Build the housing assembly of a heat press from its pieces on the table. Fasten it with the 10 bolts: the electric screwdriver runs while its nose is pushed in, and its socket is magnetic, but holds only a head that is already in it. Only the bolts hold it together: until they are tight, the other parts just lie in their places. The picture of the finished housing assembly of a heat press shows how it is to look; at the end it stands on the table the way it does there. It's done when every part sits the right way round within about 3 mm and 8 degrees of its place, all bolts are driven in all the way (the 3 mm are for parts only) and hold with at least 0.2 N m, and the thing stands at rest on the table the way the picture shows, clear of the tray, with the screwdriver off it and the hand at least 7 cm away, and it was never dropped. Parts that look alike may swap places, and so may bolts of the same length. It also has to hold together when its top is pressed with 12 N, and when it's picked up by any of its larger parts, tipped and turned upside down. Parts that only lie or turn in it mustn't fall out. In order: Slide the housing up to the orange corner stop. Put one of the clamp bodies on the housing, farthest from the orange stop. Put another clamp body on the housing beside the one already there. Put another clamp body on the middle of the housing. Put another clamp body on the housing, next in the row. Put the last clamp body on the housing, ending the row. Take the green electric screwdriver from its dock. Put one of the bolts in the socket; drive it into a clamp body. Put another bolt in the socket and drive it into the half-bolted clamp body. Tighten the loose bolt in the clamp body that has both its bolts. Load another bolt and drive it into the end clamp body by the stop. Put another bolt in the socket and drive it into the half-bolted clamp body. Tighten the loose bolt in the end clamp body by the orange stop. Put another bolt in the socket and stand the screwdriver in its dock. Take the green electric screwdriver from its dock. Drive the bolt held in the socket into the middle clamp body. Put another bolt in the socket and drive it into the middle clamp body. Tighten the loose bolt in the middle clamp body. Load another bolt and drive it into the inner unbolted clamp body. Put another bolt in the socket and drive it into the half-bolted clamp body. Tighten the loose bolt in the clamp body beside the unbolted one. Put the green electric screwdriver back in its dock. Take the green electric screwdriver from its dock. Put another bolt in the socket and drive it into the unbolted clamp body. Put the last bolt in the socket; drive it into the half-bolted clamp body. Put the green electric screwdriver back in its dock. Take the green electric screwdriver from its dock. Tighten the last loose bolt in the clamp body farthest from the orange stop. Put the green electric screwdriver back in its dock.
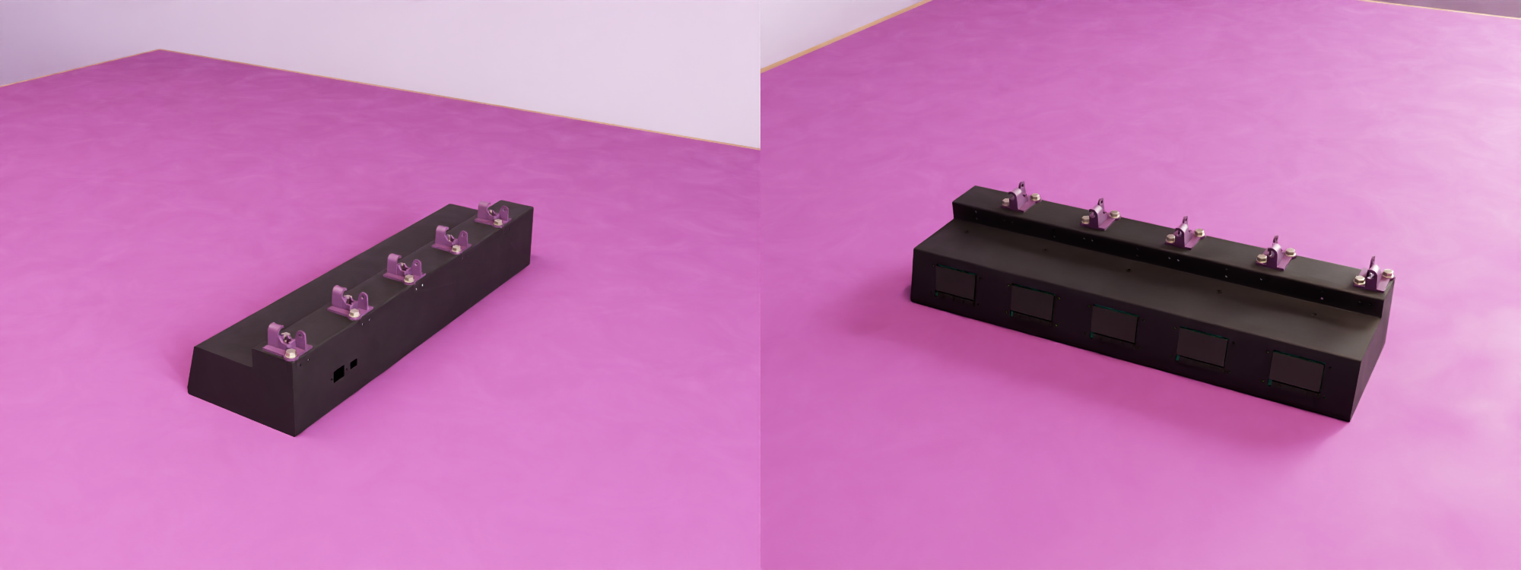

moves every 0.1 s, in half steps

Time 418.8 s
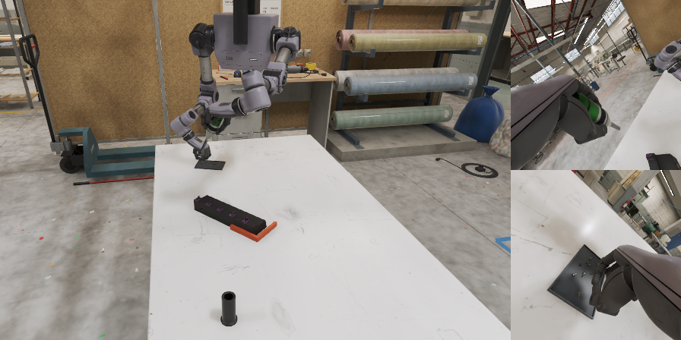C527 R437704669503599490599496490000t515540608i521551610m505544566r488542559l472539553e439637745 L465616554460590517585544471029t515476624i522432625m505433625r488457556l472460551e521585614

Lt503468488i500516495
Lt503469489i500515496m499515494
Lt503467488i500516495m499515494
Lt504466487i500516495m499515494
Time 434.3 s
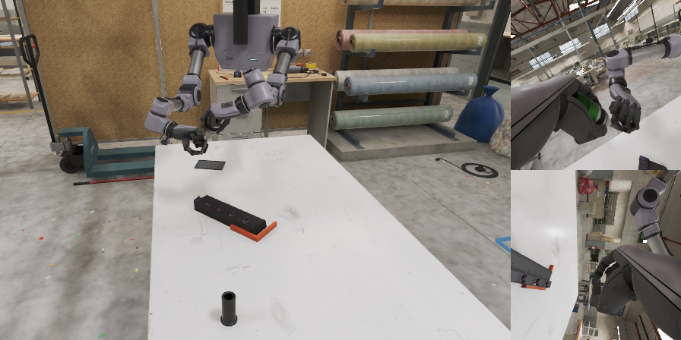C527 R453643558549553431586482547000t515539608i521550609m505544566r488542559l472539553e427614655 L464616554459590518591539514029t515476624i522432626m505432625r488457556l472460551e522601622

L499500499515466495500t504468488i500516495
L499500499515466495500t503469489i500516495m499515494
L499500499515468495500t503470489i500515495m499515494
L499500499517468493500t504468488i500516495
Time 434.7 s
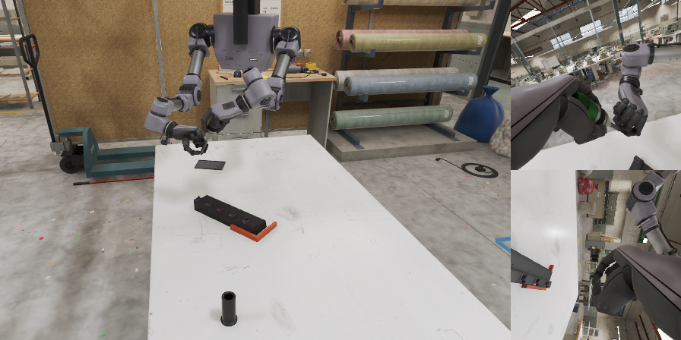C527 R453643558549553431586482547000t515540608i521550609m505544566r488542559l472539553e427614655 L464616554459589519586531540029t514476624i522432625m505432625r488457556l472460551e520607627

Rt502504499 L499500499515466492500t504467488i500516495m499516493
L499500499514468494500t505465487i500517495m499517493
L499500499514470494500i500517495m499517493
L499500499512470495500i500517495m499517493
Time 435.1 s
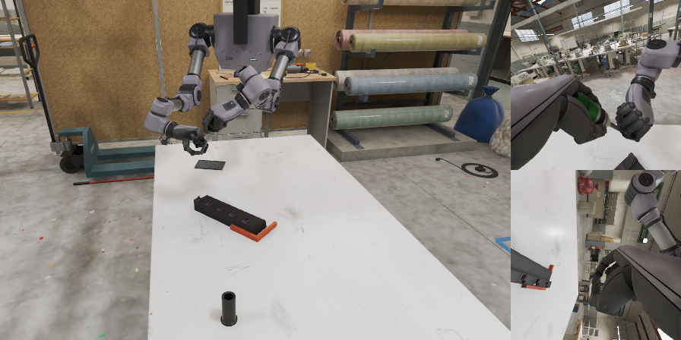C527 R453643558549553430586482547000t516539608i521551609m505544566r488542559l472539553e427614655 L464616554459589519575521563029t514476624i522432625m505432625r488457556l472460551e516611631

R500500497 L497500500512472495500i500517495m499517493
L499502501511476497500i500517495m499517493
L500500500506486497500t505466487i500517495m499517493
Rt501505498i500495497l500500499 Li500517495m499517493
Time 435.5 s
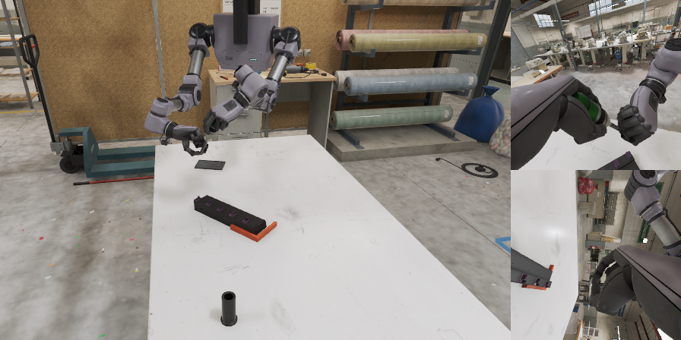C527 R453644558549553431586482547000t516539609i521551609m505544566r488542559l472539553e427613655 L464616554458589518565516574029t514476624i522432625m505432625r488457556l472460551e513612634

Rt501506497i500495496m500501499r500501499 Li500517495m499517493
Rm500501498r500501498l500501498 Li500517495m499517493
Li500517495m499517493
Rt500506497m500500498 Li500517495m499517493
Rr500500499 Li500517495m499517493
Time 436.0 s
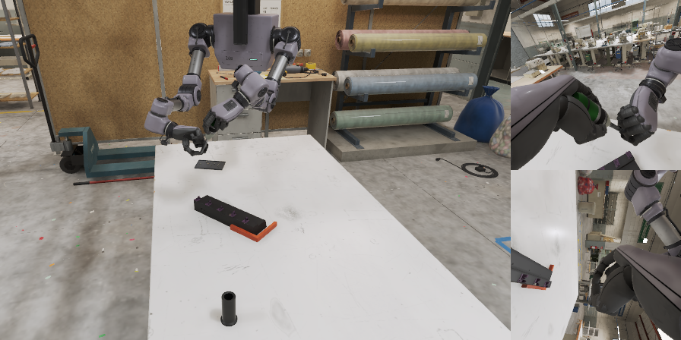C527 R453644558549553430586482547000t516539608i521551609m505545564r488543557l472540551e427613655 L464616554458589518565516574029t515476624i522432625m505432625r488457556l472460551e512612634

Li500517495m499517493
L500498500i500517495m499517493
L501494499i500517495m499517493
Li500517495m499517493
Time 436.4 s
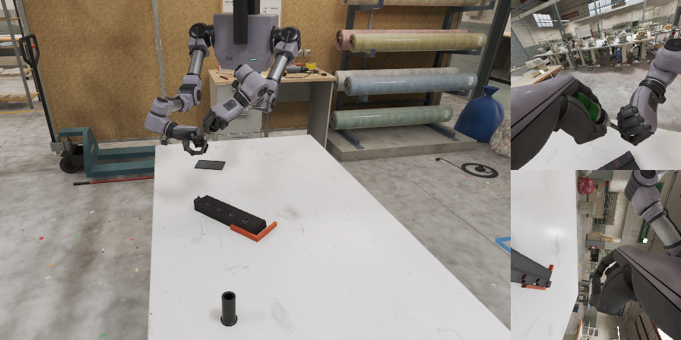C527 R453643558549553430586482547000t515540608i521551609m505545563r488543556l472540551e427613655 L464616554458589518565515574029t515476624i522432625m505432625r488457556l472460551e513612634

R500500500 L501494499i500517495m499517493
Li500517495m499517493
Rt502503499i500496498 Li500517495m499516493
Rt502503499m500500501r500500501l500499501 L500494497i500517495m499516493
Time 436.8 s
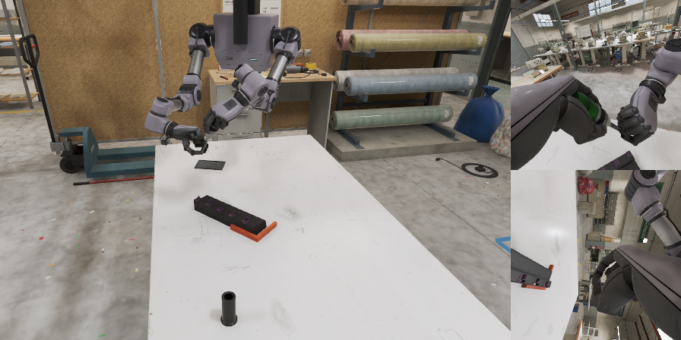C527 R453643558549553430586482547000t515540608i521551609m505545563r488543556l472540551e427613655 L464616554458589518565515574029t515476624i522432625m505432625r488457556l472460551e513612634

Rm500500502r500500502 Li500517495m499517493
Rr500499502 Li500517495m499517493
Rm500500502l500500501 Li500517495m499517493
Li500517495m499516493
Ri500496497 Li500517495m499516493
Rt502504498i500495496m500500499 Lt505467488i500517495m499516493
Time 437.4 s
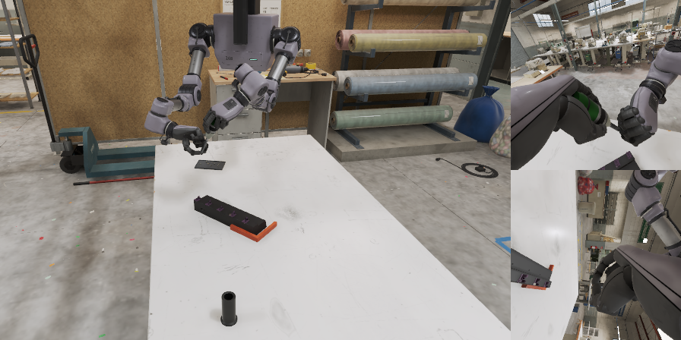C527 R453643558549553430586482547000t515540608i521551610m505544566r488542558l472540553e427613655 L464615554458589518565515574029t515476624i522432625m505432625r488457556l472460551e513611634

Ri500496497r500501499l500500499 Li500517495m499516493
Rt501503499 Li500517495m499516493
Rt501502499i500497498 Li500517495m499516493
R497500500m500500501r500499501l500500501 Li500517495m499516493
R497502500t501501500m500500502r500499502l500499502 Li500517495
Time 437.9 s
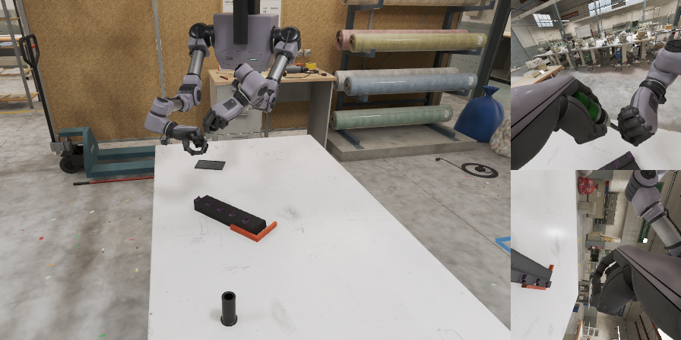C527 R453644558549553431586482547000t515540608i521551610m505544565r488542557l472540552e427613655 L464615554458589518565515574029t515476624i522432625m505432625r488457556l472460551e513611634

R497506500i500498498 Li500517495
R497508500t500501500m500499502r500500502l500499502 Li500517495m499516493
R496508502i500499500m500499502 Li500517495m499516493
R492514503i500499500r500499502 Li500517495m499516493
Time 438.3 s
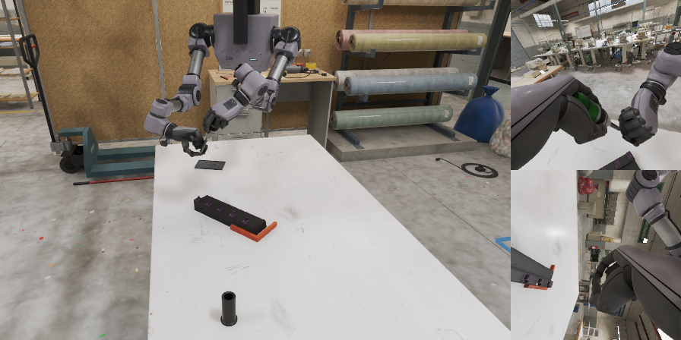C527 R452645559549553430586482547000t516541608i521550609m505544568r488542560l473538555e427614655 L464615554458589518565516574029t515476624i522432625m505432625r488457556l472460551e513611634

R487522502m500500502l500500501 Lt504466487i500517495m499516493
R486526504 Li500517495m499516493
R486526504r500500501 Li500517495m499516493
R488528505 Li500517495m499517493
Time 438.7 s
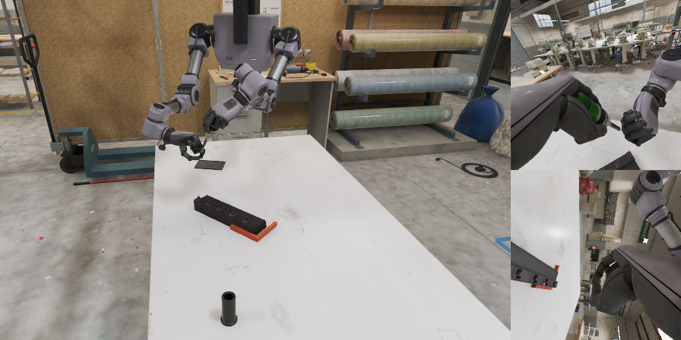C527 R449651559549553431586482547000t515541608i521549609m505544569r489541561l473538556e424613655 L464615554458589518565516574029t515476624i522432625m505432625r488457556l472460551e513611634

R488526505 Li500517495m499517493
R490522505 Li500517495m499516493
R494514503 Li500517495m499516493
R499508501 Li500517495m499516493
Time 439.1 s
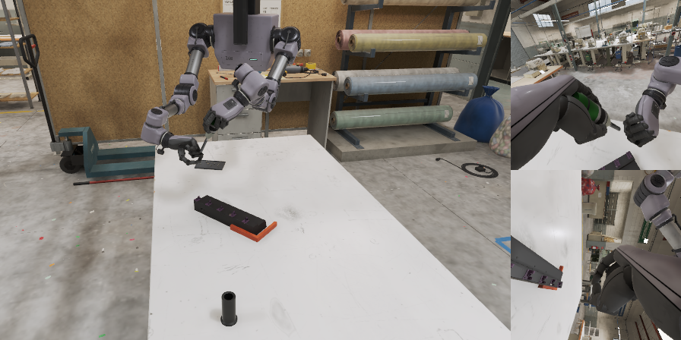C527 R447655561549553430586482547000t515541608i521549609m505544570r489541562l473538556e423613655 L464615554458589518565516574029t515476624i522432625m505432625r488457556l472460551e513611634

Li500517495m499516493
Li500517495m499516493
Li500517495m499516493
Li500517495
Li500517495
Li500517495m499516493
Li500517495m499516493
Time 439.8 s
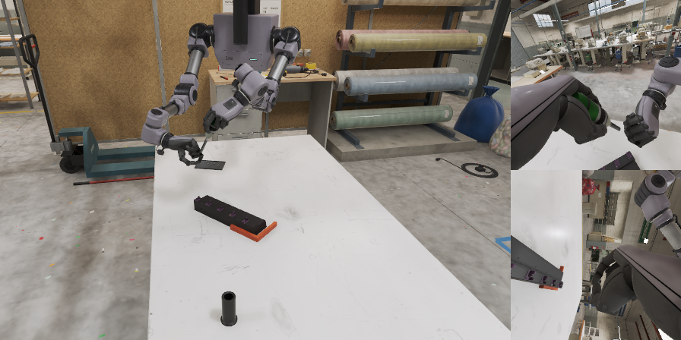C527 R447656561549553430586482547000t515541608i521549609m505544570r489541562l473538556e423613655 L464615554458589518565516574029t515476624i522432625m505432625r488457556l472460551e513611634

Li500517495m499516493
Li500517495m499516493
Li500517495m499516493
Lt504467488i500517495m499516493
Li500517495m499516493
Li500517495
Li500517495
Li500517495
Li500517495
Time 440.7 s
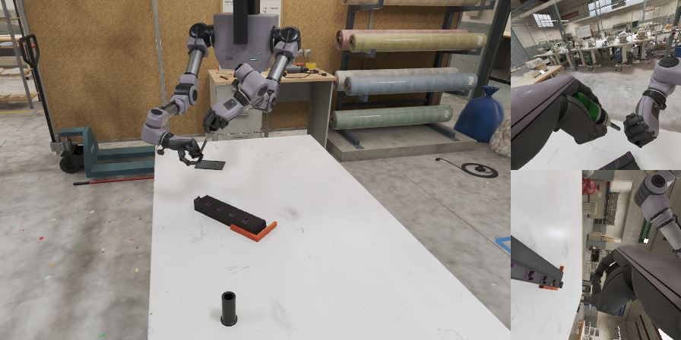C527 R447656561549553430586482547000t515541608i521549609m505544570r489541562l473538556e423613655 L464615554458589518565516574029t515476624i522432625m505432625r488457556l472460551e513611634

Lt503467488i500517495m499516493
Li500517495m499516493
Li500517495m499516493
Li500516495m499516493
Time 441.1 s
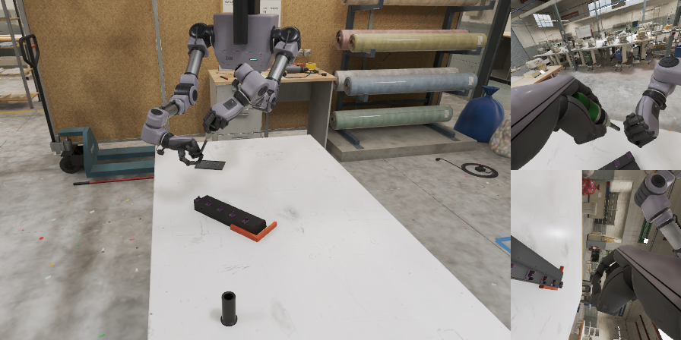C527 R447656561549553430586482547000t515541608i521549609m505544570r489541562l473538556e423613655 L464615554458589518565516574029t514476624i522432625m505432625r488457556l472460551e513611634

Lt505468489i500516496m499516494
Lt505469489i500516495m499516494
Li500516495m499516493
Lt504470490i500515496m499515494
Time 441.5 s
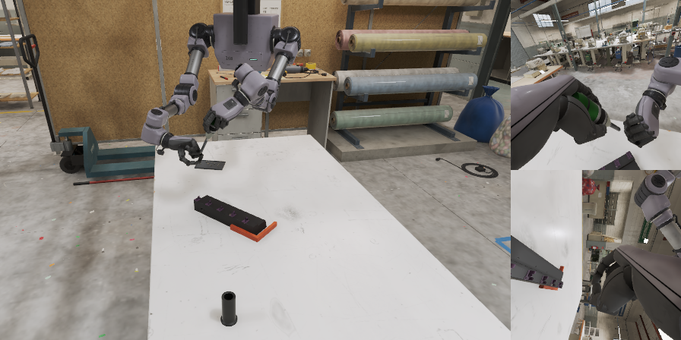C527 R447656561549553430586482547000t515541608i521549609m505544570r489541562l473538556e423613655 L464615554458589518565516574029t514476624i522432625m505432625r488457556l472460551e513611634

R496502502503502500500 L506502500t504468489i500516495m499516493
R492504506506506500500 L513506501500500497500t504468488i500516495m499516493
R485508511511512499500 L523512502500500494500t504469489i500516495m499516494
R477510514517516499500 L531518501498498493500t505468488i500516495m499516493
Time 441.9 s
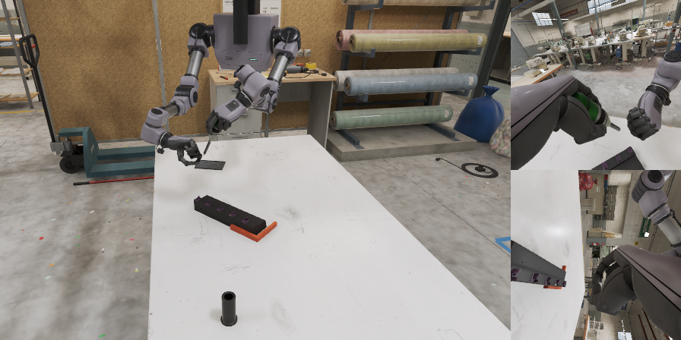C527 R444657562545557431589479540000t515541608i521549609m505544570r489541562l473538556e423615658 L468618554460590518566514574029t514476624i522432625m505432626r488457556l472460551e514613634

R470512519521520500500 L540526501497498492500t505467488i500516495m499516493
R467512522523524502500 L544530502495498490500i500516495m499516493
R464512522526526502500 L545530503497498489500i500517495m499516493
R461514522526526502500 L545530500497498489500i500517495m499516493
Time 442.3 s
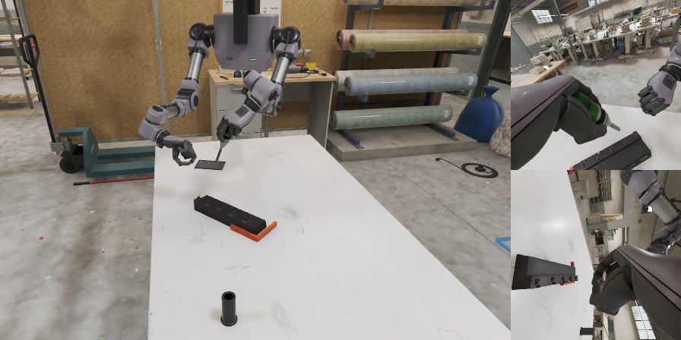C527 R436660567532570436595474520000t515541608i521549609m505544570r489541562l473538556e422622665 L478625555467593515565511575029t515476624i522432625m505432625r488457556l472460551e519617636

R464514519524524500500 L544528499497500489500t504467488i500517495m499516493
R464514519524524500500 L547528499497498489500i500517495m499516493
R466512520524524500500 L548528498497498489500i500517495m499516493
R466512520526526502500 L548528498495498490500i500516495m499516493
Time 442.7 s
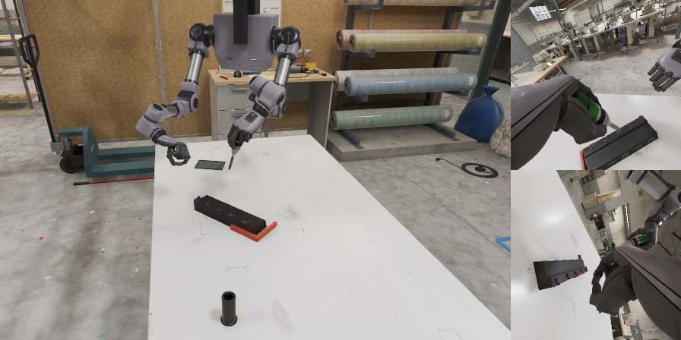C527 R428664572521581445596473497000t515541608i521549609m505544570r489541562l473538556e421626671 L488631554474596512565508575029t515476624i522432625m505432625r488457556l472460551e524620638

R466514520526526502500 L547528499495498490500i500516495m499516493
R466514520524524500500 L544528499497498489500i500517495m499516493
R466514520524524500500 L544530499497498489500i500517495m499516493
R465512517526524502500 L544528499497498489500i500517495m499516493
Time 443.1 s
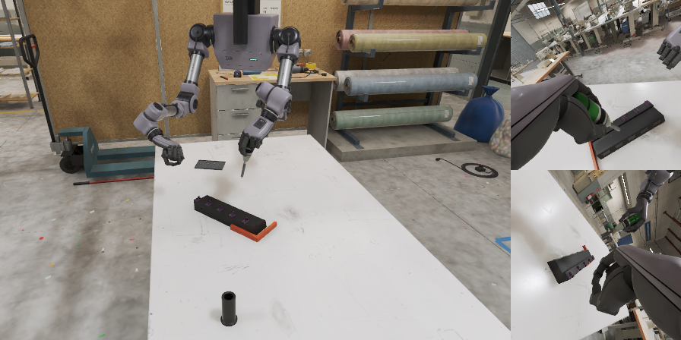C527 R420667577511590459593476474000t515541608i521549609m505544570r489541562l473538556e420628675 L498638554482598509565505576029t515476624i522432625m505432625r488457556l472460551e530623640

R465516517526524502500 L545528500497498489500i500517495m499516493
R464516516526526502500 L543528501497498489500i500517495m499516493
R463516518526526502500 L544530502497498489500i500516495m499516493
R464514519524524500500 L545530500495498490500i500516495m499516493
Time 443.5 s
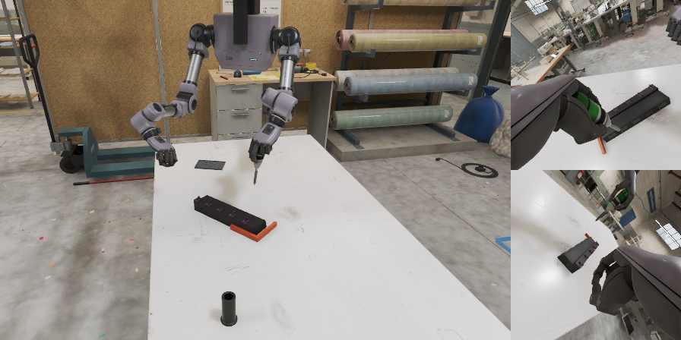C527 R412671582504597475587484453000t515541608i521549609m505544570r489541562l473538556e418628676 L508645554490599506564502577029t515476624i522432625m505432625r488457556l472460551e535626643

R464514519524524500500 L545528498495498490500i500517495m499516493
R465516517524524503500 L545528498497498489500i500517495m499516493
R465516517524524503500 L544526496497498489500i500517495m499516493
R468514517523522502500 L544526496497498492500i500517495m499516493
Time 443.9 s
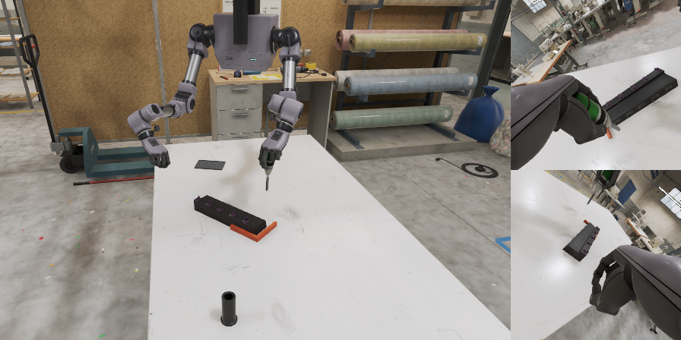C527 R404674586501600493576495436000t515541608i521549609m505544570r489541562l473538556e416628676 L518651554497600503563500578029t515476624i522432625m505432625r488457556l472460551e541628645

R474510514518516500500 L534520498498498493500i500517495m499516493
R483506507511510499500 L523512499497500494500i500517495m499516493
R490502502506506500500 L511506499i500517495m499516493
R497500500501502501500 Li500517495m499516493
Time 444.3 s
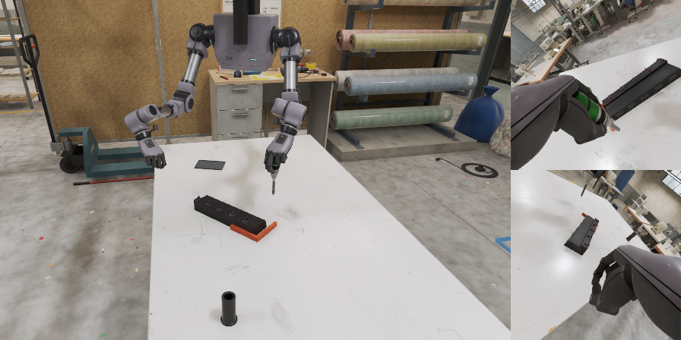C527 R401675588501600500572500430000t515541608i521549609m505544570r489541562l473538556e414627675 L523654554500600501562499578029t515476624i522432625m505432625r488457556l472460551e545629647

R500500500 Li500517495m499516493
Li500517495m499516493
Li500517495m499516493
Li500517495m499516493
Li500517495m499516493
Li500517495m499516493 B501499498
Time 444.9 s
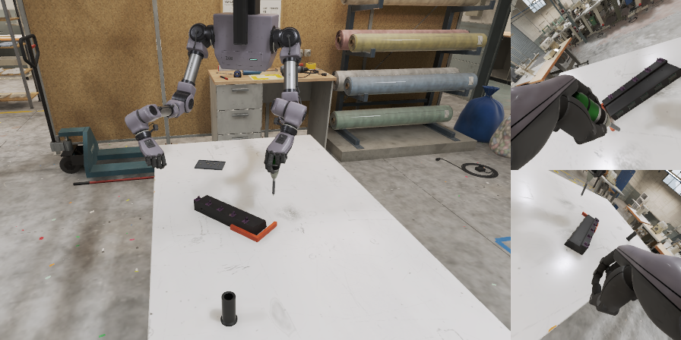C527 R401676588500600500572500430000t515541608i521549609m505544570r489541562l473538556e415627676 L522654554500600501562499578029t515476624i522432625m505432625r488457556l472460551e545629647

Li500517495m499516493 B510495487
Li500517495m499516493 B523489470
Li500516495m499516493 B533483457
Li500517495m499516493 B536481453
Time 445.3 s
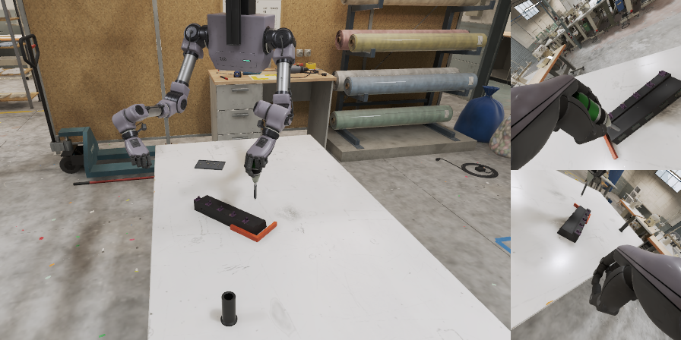C527 R382675589500600500565500424000t515541608i521549609m505544570r489541562l473538556e406627675 L499654543500600501570499572029t515476624i522432625m505432625r488457556l472460551e533629636

Li500517495m499516493 B530484460
Li500517495m499516493 B517492478
Li500517495m499516493
L511500502i500517495m499516493
